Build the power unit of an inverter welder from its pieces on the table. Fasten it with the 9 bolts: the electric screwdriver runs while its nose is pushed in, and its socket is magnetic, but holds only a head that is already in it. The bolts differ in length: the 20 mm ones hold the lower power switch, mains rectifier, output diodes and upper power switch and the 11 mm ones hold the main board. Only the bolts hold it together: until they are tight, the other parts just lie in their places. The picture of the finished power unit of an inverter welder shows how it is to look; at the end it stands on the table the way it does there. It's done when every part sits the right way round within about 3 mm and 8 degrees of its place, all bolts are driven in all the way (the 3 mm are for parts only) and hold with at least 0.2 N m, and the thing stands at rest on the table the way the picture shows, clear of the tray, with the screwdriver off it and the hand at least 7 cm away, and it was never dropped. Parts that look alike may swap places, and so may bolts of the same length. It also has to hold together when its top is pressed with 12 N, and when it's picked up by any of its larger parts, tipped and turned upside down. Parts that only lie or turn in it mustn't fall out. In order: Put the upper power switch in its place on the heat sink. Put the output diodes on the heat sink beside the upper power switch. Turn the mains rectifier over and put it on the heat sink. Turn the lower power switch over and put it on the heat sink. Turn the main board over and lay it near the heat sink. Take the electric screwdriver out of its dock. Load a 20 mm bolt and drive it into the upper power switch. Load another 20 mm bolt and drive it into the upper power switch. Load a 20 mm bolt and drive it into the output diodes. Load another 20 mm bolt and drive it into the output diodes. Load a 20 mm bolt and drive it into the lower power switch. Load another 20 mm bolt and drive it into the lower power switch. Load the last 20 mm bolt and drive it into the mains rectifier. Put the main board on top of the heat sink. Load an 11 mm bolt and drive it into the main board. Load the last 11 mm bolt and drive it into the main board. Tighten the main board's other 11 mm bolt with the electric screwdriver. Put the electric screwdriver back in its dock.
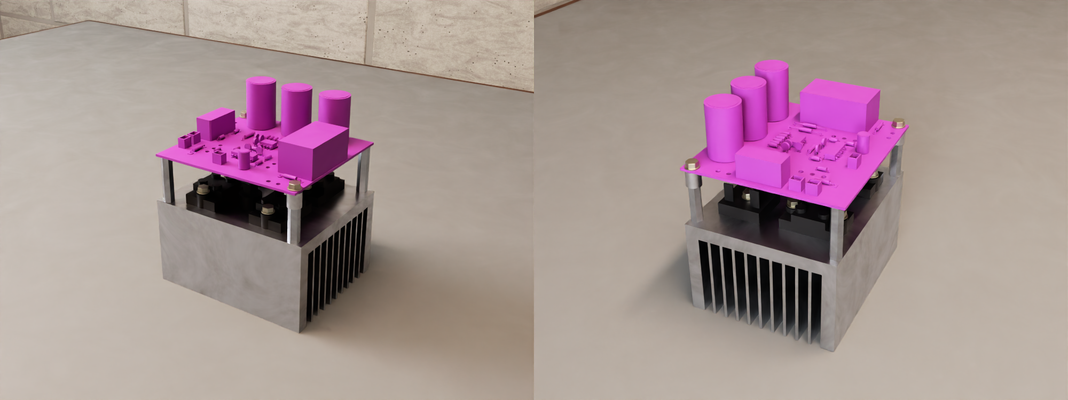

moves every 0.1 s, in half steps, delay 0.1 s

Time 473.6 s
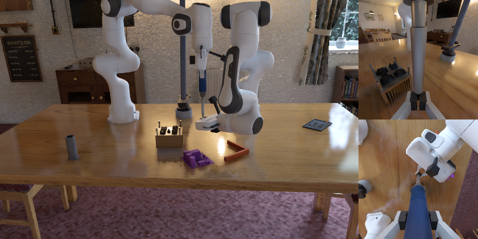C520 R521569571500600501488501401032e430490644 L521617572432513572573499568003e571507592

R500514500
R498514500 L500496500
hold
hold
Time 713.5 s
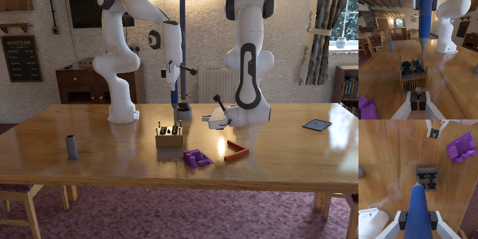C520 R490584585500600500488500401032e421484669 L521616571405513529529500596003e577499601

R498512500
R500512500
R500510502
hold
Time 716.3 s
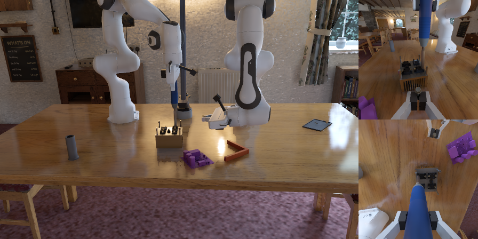C520 R490583585501600500488500401032e421484670 L521616571405513529529500596003e577499601

R515440492
R532430483
R558440472
R581458464
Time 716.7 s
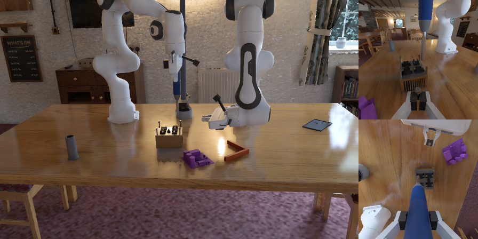C520 R496571582501600499488500401032e421484669 L521616571405513529529500596003e577499601

R591474461
R589476461
R577478464
R563482472
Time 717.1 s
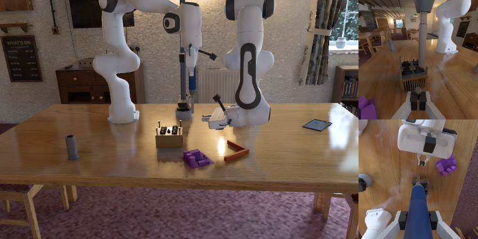C520 R514566574500600500488500401032e427487652 L521616571405513529529500596003e577499601

R544488482
R531492489
R515496492
R506498497500500500500
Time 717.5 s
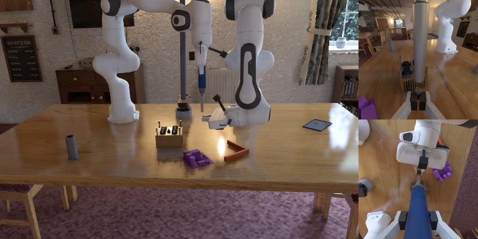C520 R522564571500600500488500401032e430489645 L521616571405513529529500596003e577499601

hold
hold
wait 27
R500502498
R502510498
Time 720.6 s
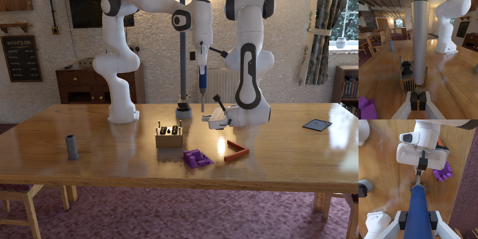C520 R522564571500600500488500401032e430489645 L521616571405513529529500596003e577499601

R502518498
R502518500
R500514500
R500510500
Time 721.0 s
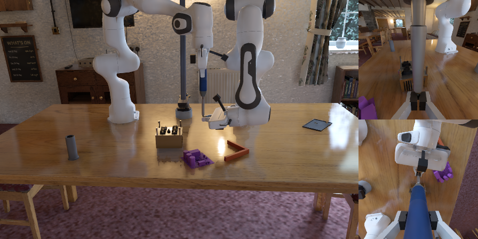C520 R522568570500600500488500401032e430490644 L521617571405513529529500596003e577499601

R498510500
R498514500
R498514500
R500510500
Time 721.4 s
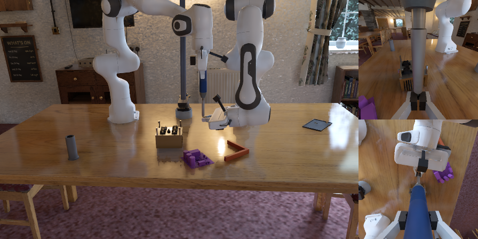C520 R522569570501600500488500401032e430490643 L521617571405513529529500596003e577499600

hold
hold
R500502500
R500498500
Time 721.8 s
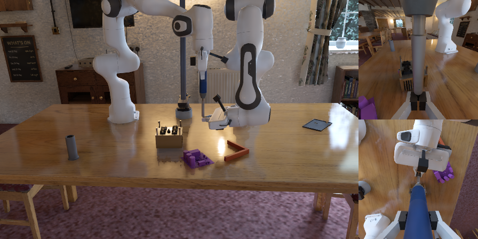C520 R522569570500600500488500401032e430490643 L521617571405513529529500596003e577499600

R500494500
hold
hold
hold
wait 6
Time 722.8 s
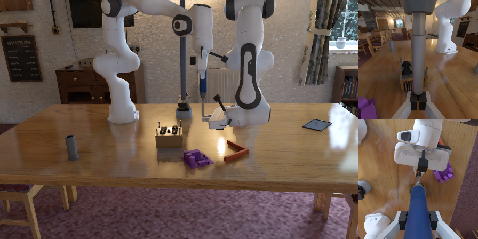C520 R522569570500600500488500401032e430490643 L521616571405513529529500596003e577499600

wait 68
L500500500500500500514
L500500500500500500510
hold
hold
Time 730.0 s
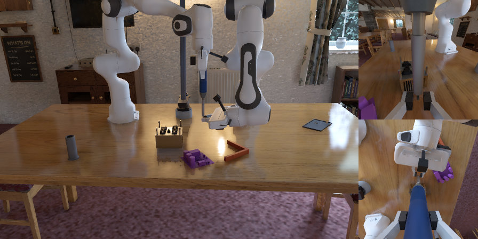C520 R522569570500600500488500401032e430490644 L521616571405512529529500596013e577499600

hold
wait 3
L504500500
L516498494498500498500
R496496502 L526498483491500493500
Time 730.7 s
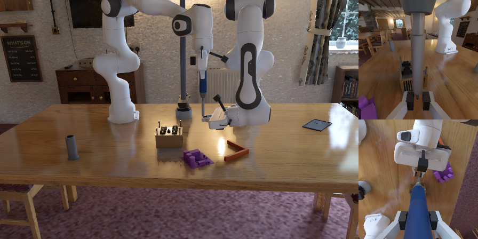C520 R522569570500600500488500401032e430490644 L523616570405513529529500596013e577499601

R486490503 L527500465478504480500
R469484507 L521506452464508465527
R439488514 L512506442453512456500
R416494520 L508508441451514453500
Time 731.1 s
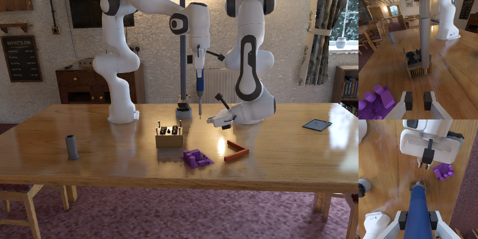C520 R513567573501600500488500401032e427487650 L528617560414544527538518591038e578494608

R402496524 L504508439453518450500
R396496524 L506510439455522450500
R392498527 L506508439455524450500
R394502527 L506510441459526450500
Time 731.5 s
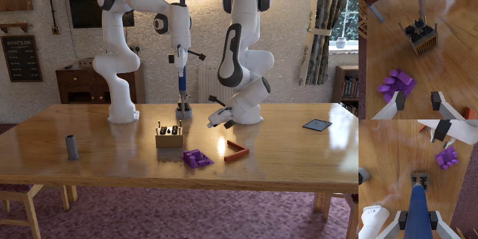C520 R493567577501600500488500401032e421484669 L529619549436574521557527578040e575492614

R402510524 L506512441461528448500
R416522520 L506514439465530447500
R449540513 L506514443469532449500
R482550506 L505516447473530450500
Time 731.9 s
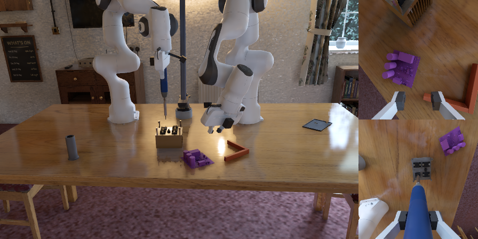C520 R476572581501600500488500401032e417484680 L531622536471595511581518556040e570493613

R498544502 L506516455478526458500
R500526500 L503514466483522466500
R500512500 L502510476488516477500
L501508486492510485500
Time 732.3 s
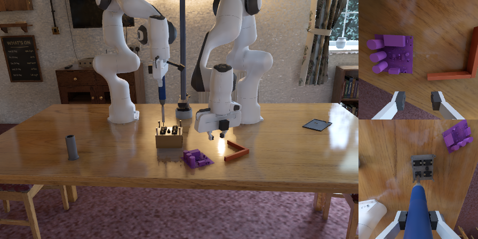C520 R476579582500600500488500401032e418484677 L532624529497600502591502541040e563497610

hold
hold
hold
hold
hold
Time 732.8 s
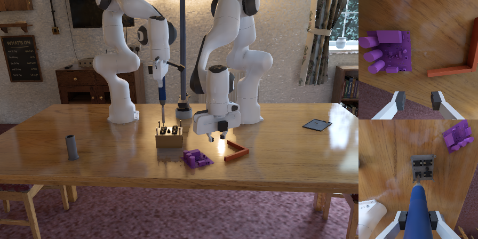C520 R476579582500600500488500401032e418484677 L532625528500600500592500539040e562497610

hold
hold
hold
hold
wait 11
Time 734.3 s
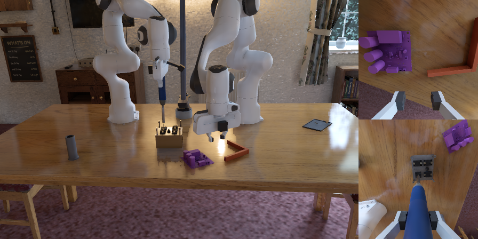C520 R476579582500600500488500401032e418484677 L532625528500600500592500539040e562497610

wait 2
R500502500
R500506500
R500508500
R502506500
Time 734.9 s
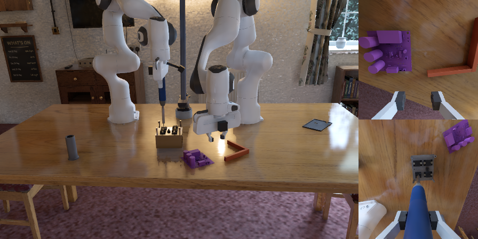C520 R476580582500600500488500401032e418484676 L532625528500600500592500539040e562497610

hold
R500500500
hold
hold
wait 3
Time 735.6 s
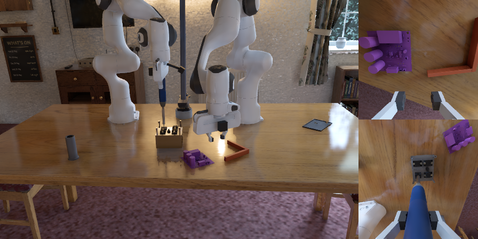C520 R476581582500600500488500401032e418484676 L532625528500600500592500539040e562497610

hold
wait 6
R500500500
R500506500
R500512502
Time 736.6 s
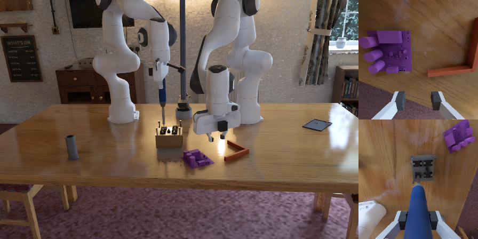C520 R476581582501600500488500401032e418484676 L532625528500600500592500539040e562497610

R500510502
R500506500
R500504500
R500504500
